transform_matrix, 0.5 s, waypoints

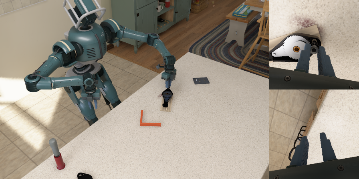R 349 -282 132, 0 1 -100, 79 61 0, 24. L 562 233 88, -1 -1 -100, 7 100 -1, 16. Base. Camera 1374 -1027 1199, -53 59 -61, 76 65 -4
right matrix: -0.612 0.791 -0.004 0.349 0.791 0.612 0.012 -0.282 0.013 0.004 -1.000 0.132; gripper: 0.024
left matrix: -0.998 0.067 -0.012 0.562 0.067 0.998 -0.012 0.233 0.011 -0.012 -1.000 0.088; gripper: 0.016
base: 0.000 0.000 0.000

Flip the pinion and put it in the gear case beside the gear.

left matrix: -0.998 0.067 -0.012 0.562 0.067 0.998 -0.012 0.233 0.011 -0.012 -1.000 0.075; gripper: 0.000
